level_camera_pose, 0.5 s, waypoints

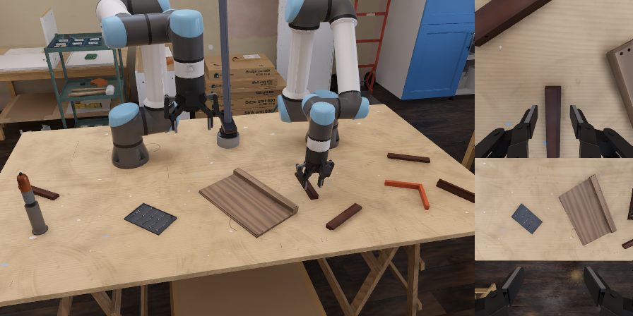R -117 485 939, 0 100 0, 98 0 20, 85. L 278 801 1121, 0 100 0, -97 0 -23, 50. Camera 1615, 1 53 85, 100 -1 0
R471621485500600500598500520085 L570700530500600500403500477050

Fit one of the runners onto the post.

L570707530499600500403499477044
